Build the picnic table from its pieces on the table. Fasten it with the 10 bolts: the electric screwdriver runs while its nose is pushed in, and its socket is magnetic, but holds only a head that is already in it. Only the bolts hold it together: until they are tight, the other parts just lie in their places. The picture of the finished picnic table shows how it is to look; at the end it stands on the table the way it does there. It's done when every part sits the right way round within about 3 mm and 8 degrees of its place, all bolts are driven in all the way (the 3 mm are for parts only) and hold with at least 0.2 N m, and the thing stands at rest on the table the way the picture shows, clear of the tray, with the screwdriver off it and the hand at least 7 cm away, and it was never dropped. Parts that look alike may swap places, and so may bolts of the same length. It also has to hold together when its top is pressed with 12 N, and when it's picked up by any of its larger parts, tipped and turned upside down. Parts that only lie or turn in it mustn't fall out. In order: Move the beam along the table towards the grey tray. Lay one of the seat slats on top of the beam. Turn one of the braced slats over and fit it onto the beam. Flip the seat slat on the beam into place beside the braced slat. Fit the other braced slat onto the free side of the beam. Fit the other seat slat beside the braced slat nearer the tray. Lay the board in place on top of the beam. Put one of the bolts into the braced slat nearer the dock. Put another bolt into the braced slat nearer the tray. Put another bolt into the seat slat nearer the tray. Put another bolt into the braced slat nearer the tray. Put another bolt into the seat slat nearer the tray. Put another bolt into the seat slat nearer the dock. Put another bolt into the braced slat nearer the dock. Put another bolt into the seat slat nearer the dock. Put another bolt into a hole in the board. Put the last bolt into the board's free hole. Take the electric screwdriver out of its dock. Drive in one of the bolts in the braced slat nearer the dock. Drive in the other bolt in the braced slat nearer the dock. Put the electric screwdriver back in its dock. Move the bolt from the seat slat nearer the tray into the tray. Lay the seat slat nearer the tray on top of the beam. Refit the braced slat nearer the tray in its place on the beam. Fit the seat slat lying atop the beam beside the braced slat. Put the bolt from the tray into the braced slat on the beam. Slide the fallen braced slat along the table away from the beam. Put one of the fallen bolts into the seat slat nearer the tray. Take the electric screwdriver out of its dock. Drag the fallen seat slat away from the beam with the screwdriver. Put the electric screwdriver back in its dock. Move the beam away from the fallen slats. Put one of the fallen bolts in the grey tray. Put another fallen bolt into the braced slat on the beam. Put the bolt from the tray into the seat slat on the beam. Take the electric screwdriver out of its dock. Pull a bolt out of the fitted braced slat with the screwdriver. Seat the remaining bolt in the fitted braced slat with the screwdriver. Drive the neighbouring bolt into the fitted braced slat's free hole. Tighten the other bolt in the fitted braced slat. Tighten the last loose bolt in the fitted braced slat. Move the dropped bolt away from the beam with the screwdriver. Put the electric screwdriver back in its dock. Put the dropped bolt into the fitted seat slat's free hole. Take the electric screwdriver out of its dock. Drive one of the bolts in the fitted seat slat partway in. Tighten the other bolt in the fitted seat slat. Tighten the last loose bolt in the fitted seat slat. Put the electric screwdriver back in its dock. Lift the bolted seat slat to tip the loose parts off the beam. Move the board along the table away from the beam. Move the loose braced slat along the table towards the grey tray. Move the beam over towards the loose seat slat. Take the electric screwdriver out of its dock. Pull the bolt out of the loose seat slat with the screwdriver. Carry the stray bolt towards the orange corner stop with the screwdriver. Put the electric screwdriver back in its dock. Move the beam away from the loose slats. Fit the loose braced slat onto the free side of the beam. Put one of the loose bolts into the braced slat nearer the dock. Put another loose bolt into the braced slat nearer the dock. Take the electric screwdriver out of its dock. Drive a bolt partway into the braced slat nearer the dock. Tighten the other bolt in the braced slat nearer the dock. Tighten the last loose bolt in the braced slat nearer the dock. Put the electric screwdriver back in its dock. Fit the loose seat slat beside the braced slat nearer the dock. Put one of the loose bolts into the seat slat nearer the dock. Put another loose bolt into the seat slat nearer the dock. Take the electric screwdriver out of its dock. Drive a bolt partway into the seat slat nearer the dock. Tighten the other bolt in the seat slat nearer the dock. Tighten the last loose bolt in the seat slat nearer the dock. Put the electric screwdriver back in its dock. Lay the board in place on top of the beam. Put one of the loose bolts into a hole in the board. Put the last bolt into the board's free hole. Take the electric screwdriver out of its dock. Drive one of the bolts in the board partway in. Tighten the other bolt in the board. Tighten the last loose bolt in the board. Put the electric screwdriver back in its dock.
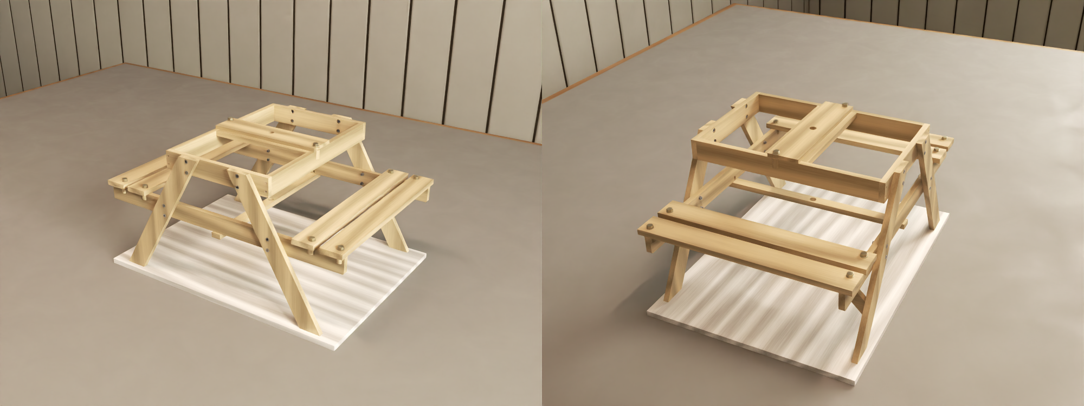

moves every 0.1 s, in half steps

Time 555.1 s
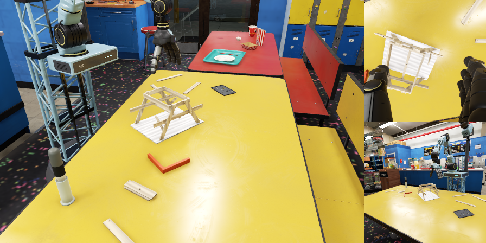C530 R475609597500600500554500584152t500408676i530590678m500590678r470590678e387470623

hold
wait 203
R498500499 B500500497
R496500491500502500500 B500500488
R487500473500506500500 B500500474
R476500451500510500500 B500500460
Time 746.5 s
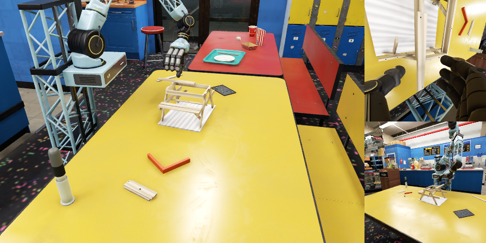C530 R489625622477577440472436429072t500445676i530538678m500540678r470540678e426485666

R500510516471498512500t500510500i500488500m500488500r500488500
R500512513471500512500t500511500i500489500m500488500r500488500
R501514512471500512500t500512500i500490500m500488500r500489500
R502514513471500512500t500512500i500495500m500495500r500495500
R500514513471500512500t500512500i500496500m500495500r500495500
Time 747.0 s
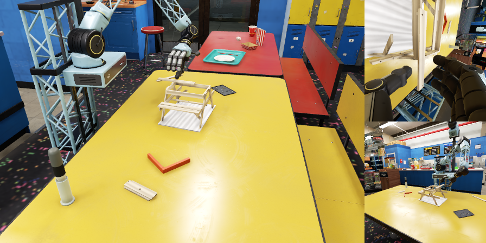C530 R489628626470555422480417449041t500461676i530524678m500525678r470526678e432502684

R500516513472500510500t500512500
R502516513472500510500t500512500r500497500
R501516512471500512500t500503499i500497500m500498500r500497500
R499516511471500512500t500510496i500494498m500493498r500493498
R499518511471500512500t500517494i500490497m500490497r500490497
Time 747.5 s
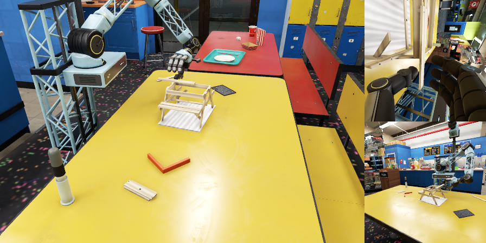C530 R489632629465530411489404473022t500474674i530519677m500520677r470519677e436522698

R500520509471500512500t500516494m500491497
R500522509472500510500t500510497i500496499m500496499r500496499
R497522505474500511500t500492504i500508502m500508502r500508502
R496520500476500510500m500509503e514566521
R495514493483500507500
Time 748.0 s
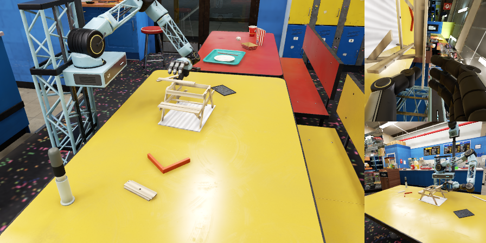C530 R488637631464504407498400496019t500478674i530521677m500521677r470521677e439544707

R492508485488500505500i500503501r500503501
R493504483t500498501
R495502484
hold
hold
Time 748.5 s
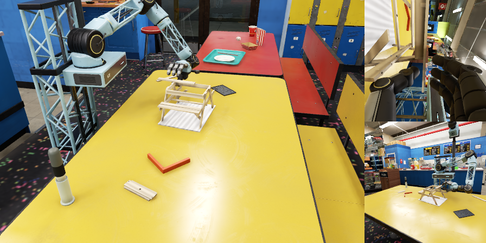C530 R487637627464500407500400500024t500475676i530522678m500522678r470522678e440548708

hold
hold
hold
R500500500498500499500
hold
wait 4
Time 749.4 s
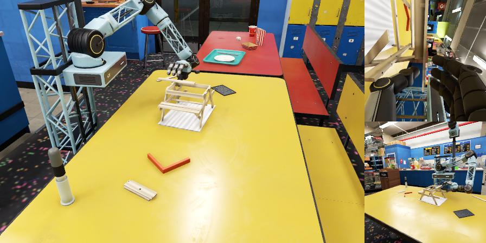C530 R487637628464500407499400501024t500475676i530522678m500522678r470522678e440548708

R497500494
R494502486
R492502477500498500500
R488500471
R489500474
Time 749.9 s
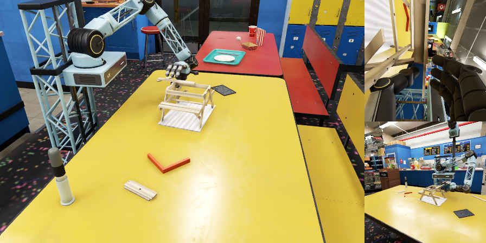C530 R485638622464499407500400501024t500475676i530522678m500522678r470522678e440548708

R492500480
R497500489
R497500496
hold
Rt500503500i500497500m500496500r500496500
Rt500505500i500495500m500495500r500495500
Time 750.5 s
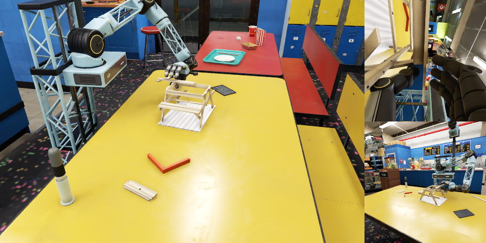C530 R484638620465500406499400501023t500476676i530522678m500522678r470522678e440547708

Rm500495500r500495500
Rt500505500i500495500m500495500r500495500
Rt500505500i500495500m500495500r500495500
Ri500495500m500495500r500495500
Rt500504500i500495500m500495500r500495500
